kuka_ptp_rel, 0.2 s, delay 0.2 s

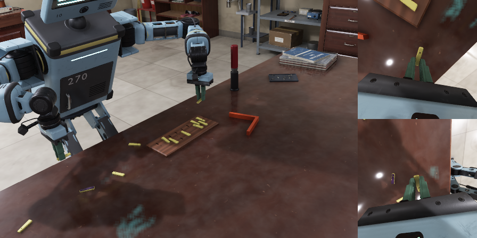R joints 121 67 -94 119 -92 87 -37, 440 -321 104, 0 0 -100, -100 0 0, 12. L joints 110 71 -89 115 -97 83 -29, 446 368 60, 0 0 -100, -95 -30 0, 12. Torso joints 361. Base. Camera 1442 -632 731, -67 57 -48, 68 73 -8

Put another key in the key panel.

R: PTP_REL {A1 -0.01, A2 -0.03, A3 0.00, A4 -0.05, A5 0.00, A6 0.00, A7 -0.02}
R: GRIP(0.2)
L: PTP_REL {A1 -0.49, A2 -6.76, A3 1.14, A4 -2.74, A5 -0.62, A6 1.49, A7 20.18}
L: GRIP(0.0)
